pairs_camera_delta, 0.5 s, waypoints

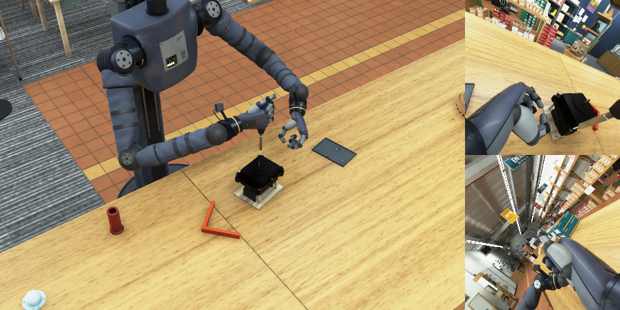R 119 -192 1853, 42 -69 60, 89 19 -41, 0, tips 65 95 79, 22 42 78, 5 39 76, -11 37 74, -29 45 76. L 189 -33 1963, -66 74 -7, -70 -59 41, 4, tips 17 -33 107, 18 -61 108, 6 -43 74, -10 -40 66, -21 -39 59. Base. Camera 1415, -1 -74 -67

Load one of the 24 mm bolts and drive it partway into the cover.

R: position x=+2 y=+4 z=+4 rotation rx=-0.1 ry=+0.0 rz=+0.0 thumb thumb_x=-1 thumb_y=+0 thumb_z=+0 index index_x=+0 index_y=+1 index_z=-6 middle middle_x=+0 middle_y=+1 middle_z=-7 ring ring_x=+0 ring_y=+1 ring_z=-5 little little_x=+0 little_y=+0 little_z=-2 | L: position x=+0 y=+0 z=+0 grip=-1 thumb thumb_x=+0 thumb_y=-1 thumb_z=-1 index index_x=+0 index_y=+0 index_z=+0 middle middle_x=+0 middle_y=+0 middle_z=+0 ring ring_x=+0 ring_y=+0 ring_z=+0 little little_x=+0 little_y=+0 little_z=+0 | base forward=+0 left=+0 turn_left=+0.0
